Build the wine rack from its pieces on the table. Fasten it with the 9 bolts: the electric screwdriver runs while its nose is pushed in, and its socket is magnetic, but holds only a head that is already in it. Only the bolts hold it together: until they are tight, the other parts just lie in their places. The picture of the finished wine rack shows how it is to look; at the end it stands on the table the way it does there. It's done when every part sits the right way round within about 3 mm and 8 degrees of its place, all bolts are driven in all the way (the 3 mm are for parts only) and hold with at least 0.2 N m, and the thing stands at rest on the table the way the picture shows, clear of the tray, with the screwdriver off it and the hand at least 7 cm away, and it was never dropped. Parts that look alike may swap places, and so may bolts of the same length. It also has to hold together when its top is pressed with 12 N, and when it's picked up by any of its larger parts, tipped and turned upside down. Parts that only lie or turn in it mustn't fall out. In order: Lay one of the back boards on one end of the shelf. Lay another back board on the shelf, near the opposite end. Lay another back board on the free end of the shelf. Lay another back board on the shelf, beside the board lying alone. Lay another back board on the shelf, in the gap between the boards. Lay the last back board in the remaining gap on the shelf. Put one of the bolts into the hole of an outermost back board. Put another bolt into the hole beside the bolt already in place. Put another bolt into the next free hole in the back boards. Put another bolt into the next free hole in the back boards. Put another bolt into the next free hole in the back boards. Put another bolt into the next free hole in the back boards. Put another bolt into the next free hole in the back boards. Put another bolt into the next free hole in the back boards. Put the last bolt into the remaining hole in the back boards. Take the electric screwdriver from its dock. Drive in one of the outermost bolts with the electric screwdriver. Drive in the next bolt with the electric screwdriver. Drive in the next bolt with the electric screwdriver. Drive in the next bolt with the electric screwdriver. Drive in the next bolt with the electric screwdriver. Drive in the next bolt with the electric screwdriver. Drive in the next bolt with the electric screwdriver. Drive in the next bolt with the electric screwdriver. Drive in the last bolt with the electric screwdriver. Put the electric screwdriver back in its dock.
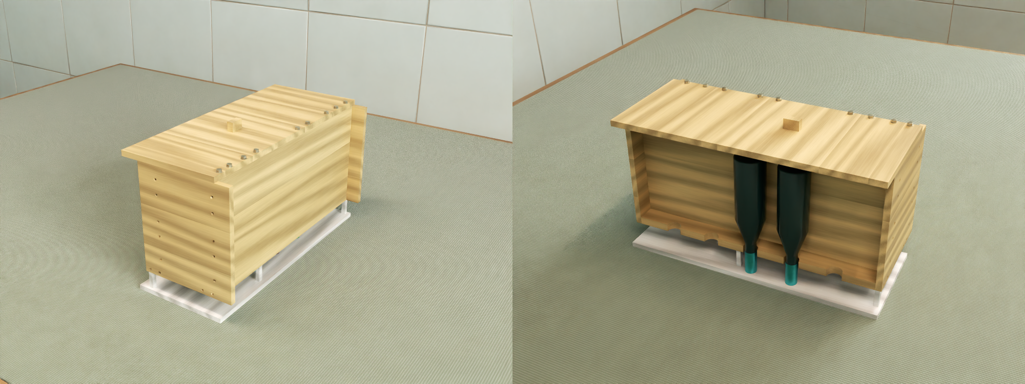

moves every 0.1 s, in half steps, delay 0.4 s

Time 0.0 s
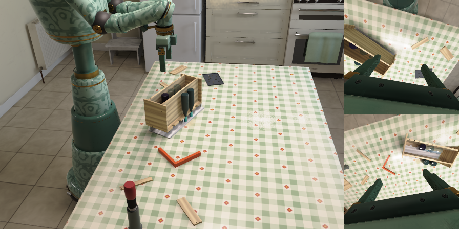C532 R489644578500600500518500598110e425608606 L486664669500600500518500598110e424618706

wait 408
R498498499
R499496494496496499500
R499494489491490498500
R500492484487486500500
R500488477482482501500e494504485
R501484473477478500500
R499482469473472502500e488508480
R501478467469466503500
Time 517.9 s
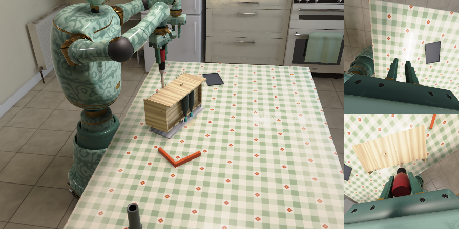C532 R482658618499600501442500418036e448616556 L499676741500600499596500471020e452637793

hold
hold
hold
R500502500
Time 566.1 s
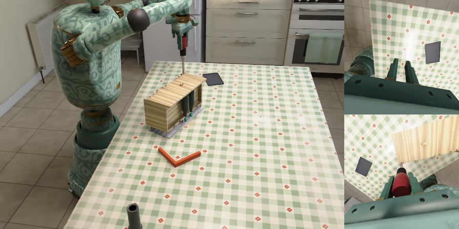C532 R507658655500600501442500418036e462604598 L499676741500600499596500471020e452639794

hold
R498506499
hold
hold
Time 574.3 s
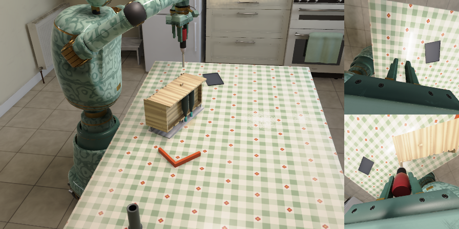C532 R508648651500600500442500418036e461599595 L500677738500600499596500472020e454639788

B523458500
B522460500
B520463501
B518469501
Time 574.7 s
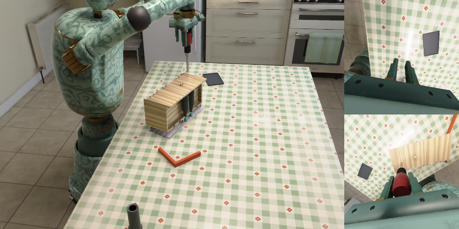C532 R514648634500600501443500418036e466599577 L506677721500600499596500472020e459639770

B514476500
B509483500
B504491500
hold
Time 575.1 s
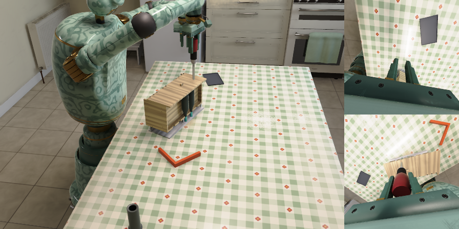C532 R519648616499600501443500418036e472599560 L511677702500600500596500472020e465639753

hold
hold
hold
hold
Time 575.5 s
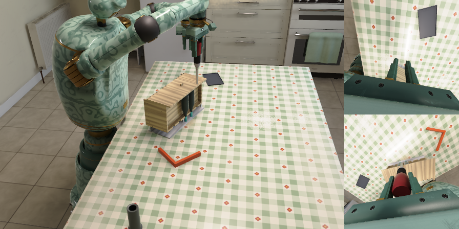C532 R522648609499600501443501418036e473599555 L514676695500600500596500472020e466639748

hold
hold
hold
hold
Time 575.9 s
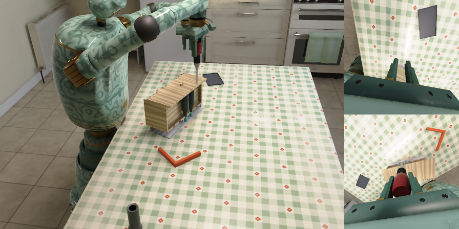C532 R522648609499600501443500418036e473599555 L514677696500600500596500472020e466639748

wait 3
R495498493
R489498476
R480498451
R472500426
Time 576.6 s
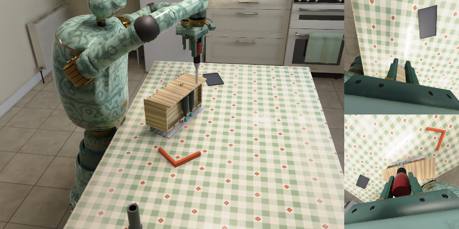C532 R521648609500600501443500418036e473599555 L513677696500600499596500472020e466639748

R466502411
R462502406
R462502406
R461502405
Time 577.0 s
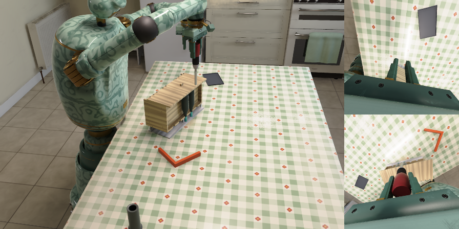C532 R519648602500600501443501418036e471597544 L513677696500600499596500472020e466639748

R461502405
R462502403
R464502404
R464504404
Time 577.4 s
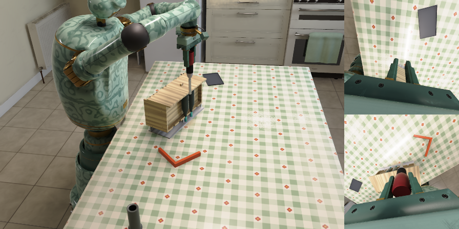C532 R511649582500600501443501418036e462598524 L513677696500600499596500472020e466639748

R461504405
R461508405
R462510406
R462514406
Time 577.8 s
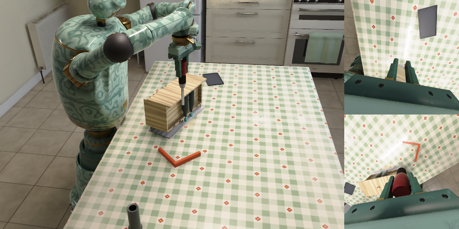C532 R503650562500600501443501418036e450600508 L513677696500600499596500472020e466639748

R462516406
R462518406
R464518407
R464518407
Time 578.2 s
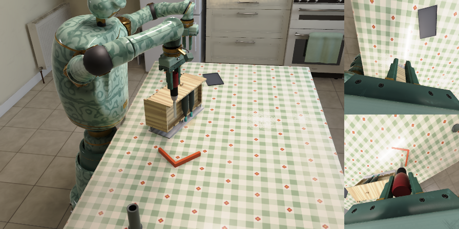C532 R494653541500600501443501418036e435606495 L513677696500600499596500472020e466639748

R464518407e444554471
R464518407
R464518407
R464518407
